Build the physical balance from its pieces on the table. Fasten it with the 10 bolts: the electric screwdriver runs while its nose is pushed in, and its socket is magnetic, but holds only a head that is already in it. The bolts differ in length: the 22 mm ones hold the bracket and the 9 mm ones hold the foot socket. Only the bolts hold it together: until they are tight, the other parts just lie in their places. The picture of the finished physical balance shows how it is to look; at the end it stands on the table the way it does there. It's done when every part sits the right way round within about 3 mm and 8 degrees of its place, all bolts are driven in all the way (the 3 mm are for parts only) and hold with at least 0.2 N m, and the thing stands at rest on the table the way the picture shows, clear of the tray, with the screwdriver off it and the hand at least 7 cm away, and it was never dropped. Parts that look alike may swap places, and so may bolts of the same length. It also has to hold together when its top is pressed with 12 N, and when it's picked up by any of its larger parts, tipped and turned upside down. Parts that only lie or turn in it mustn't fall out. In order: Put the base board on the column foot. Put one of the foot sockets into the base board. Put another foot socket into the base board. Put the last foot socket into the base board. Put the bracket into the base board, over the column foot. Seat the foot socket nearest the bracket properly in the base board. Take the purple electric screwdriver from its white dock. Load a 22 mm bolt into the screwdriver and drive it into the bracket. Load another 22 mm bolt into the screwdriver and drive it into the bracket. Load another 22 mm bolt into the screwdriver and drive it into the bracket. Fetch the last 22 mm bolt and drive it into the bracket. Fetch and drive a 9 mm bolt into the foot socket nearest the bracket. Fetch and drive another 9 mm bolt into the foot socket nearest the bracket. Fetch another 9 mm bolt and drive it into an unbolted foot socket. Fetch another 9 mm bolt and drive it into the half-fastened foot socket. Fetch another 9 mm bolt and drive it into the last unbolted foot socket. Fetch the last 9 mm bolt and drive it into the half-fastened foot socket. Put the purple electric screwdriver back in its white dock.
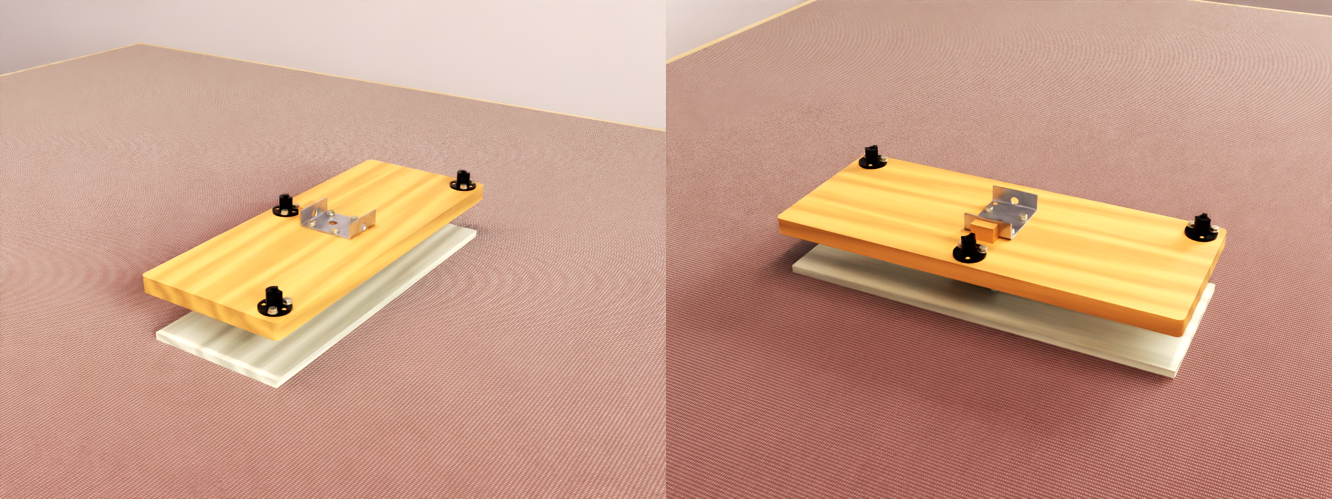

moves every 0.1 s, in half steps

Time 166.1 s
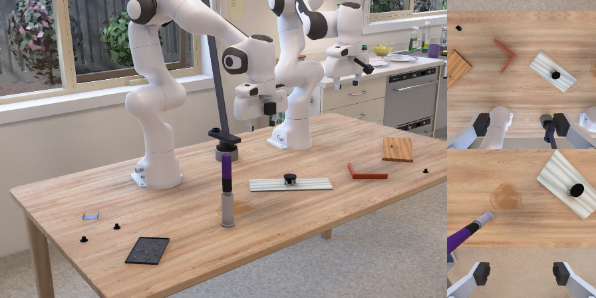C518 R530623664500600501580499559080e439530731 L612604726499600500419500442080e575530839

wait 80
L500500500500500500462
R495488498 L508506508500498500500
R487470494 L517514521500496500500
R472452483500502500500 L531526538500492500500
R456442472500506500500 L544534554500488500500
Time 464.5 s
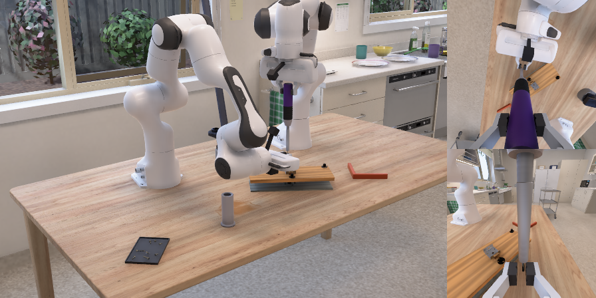C518 R552650674576509565565499424010e467546691 L551598674500600500422500562030e581543791

R491506491
R488508488
R489506491
R493504495
hold
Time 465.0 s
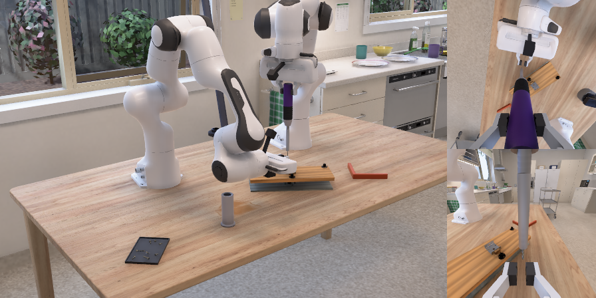C518 R549652672576509565565499424010e467547690 L551598674500600500422500562030e581543791

R500500500
hold
hold
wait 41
R497500497 L500500504
R483498488499500502500 L505502518500504500500
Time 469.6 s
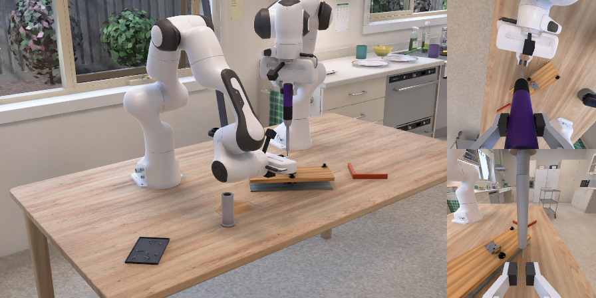C518 R549652672576509565565499424010e467547690 L551598674500600500422499562030e581543791

R466496474499500506500 L511510534500512500500
R447494457500502520500 L518526554500520500500
R433494444501504533503 L524542570502526501500
R425490436502506540500 L526548579502530501500
R420490434502506540500 L527550582500532500500
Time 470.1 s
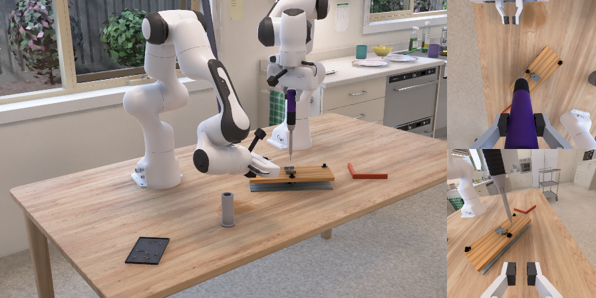C518 R533650659574527562560516422013e460543692 L557608691499600501438499578030e581535806

R420490434501508542495 L524548583500532500500
R420492434499510541500 L523548582501532498500
R420494434499512541500 L521546577501530498500
R415500434499512541500 L516542566501526498500
R418502433497514540500 L512536542503518499500
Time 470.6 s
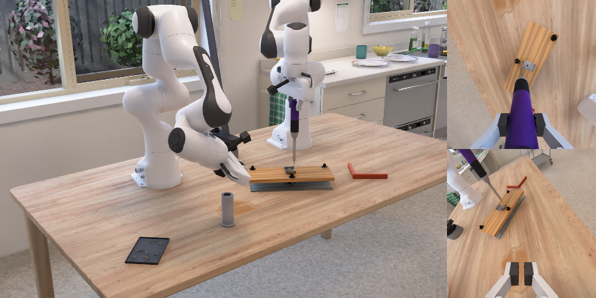C518 R513648643566550556544534417006e452539696 L562619709499600500460500592030e576531823

R418508433496516540500 L504530519503512499500
R419516431496518540500 L502524505
R419522431496518540500 L501518503
R424528435496520538500 L500510500
R426532439495520537500
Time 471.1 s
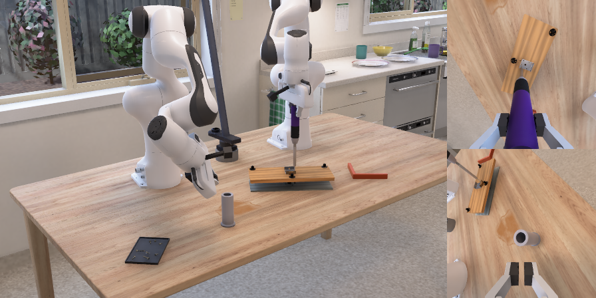C518 R490653624551575543512543411006e450539694 L562626712500600501465499594030e576531823

R426538441493522536500
R425542438491524535500
R425548436491524535500
R425554436489524535500
R426554439487526534500
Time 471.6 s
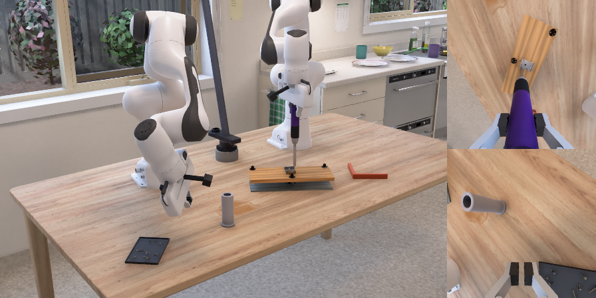C518 R469665607533590527480535409006e452543687 L562626712500600501465499594030e576531823

R428552440488526532500
R428552440486526531500
R428552440484528530500
R426552439483528529500
R430550441482528527500
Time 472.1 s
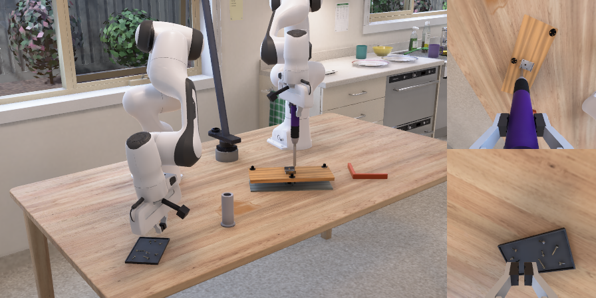C518 R450678591512599510450515415006e457552678 L562626712500600501465499594030e576531823

R438550448483526523500
R451546458485522520500
R467540475489514515500
R483532488492506508500
R495526496497502503500
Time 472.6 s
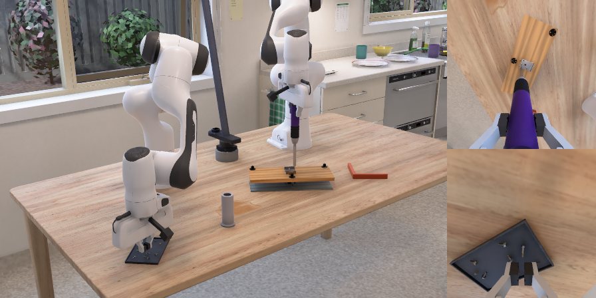C518 R440688584500600500437500422006e461561670 L562626712500600501465499594030e576531823

R498522499
hold
R500504500
hold
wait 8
R497504501500502500500 L500502500
